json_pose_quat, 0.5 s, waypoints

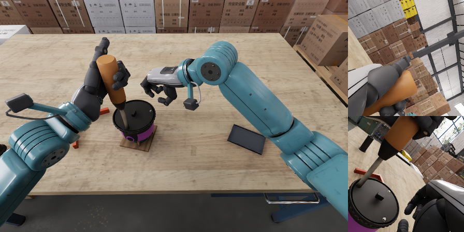R 548 53 148, 13 23 -97, 48 84 26, 4, tips 17 33 107, 18 61 108, 6 44 74. L 478 76 303, 17 -93 31, -98 -15 9, 0, tips 67 -96 78, 21 -29 81, 5 -27 68. Base. Head 0 50. Camera 185 0 502, 64 0 -76, 0 -100 0
{"right": {"position": [0.548, 0.053, 0.148], "rotation": [0.034, 0.255, 0.958, 0.127], "gripper": 0.004, "thumb": [0.017, 0.033, 0.107], "index": [0.018, 0.061, 0.108], "middle": [0.006, 0.044, 0.074]}, "left": {"position": [0.478, 0.076, 0.303], "rotation": [0.546, 0.467, -0.354, 0.599], "gripper": 0.000, "thumb": [0.067, -0.096, 0.078], "index": [0.021, -0.029, 0.081], "middle": [0.005, -0.027, 0.068]}, "base": [0.000, 0.000, 0.000], "head": [0.001, 0.871]}

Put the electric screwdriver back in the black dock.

{"right": {"position": [0.549, 0.053, 0.147], "rotation": [0.034, 0.255, 0.958, 0.126], "thumb": [0.017, 0.033, 0.106], "index": [0.018, 0.061, 0.109]}, "left": {"position": [0.508, 0.095, 0.308], "rotation": [0.594, 0.484, -0.278, 0.579], "thumb": [0.065, -0.096, 0.079], "index": [0.021, -0.029, 0.069], "middle": [0.005, -0.031, 0.060]}}
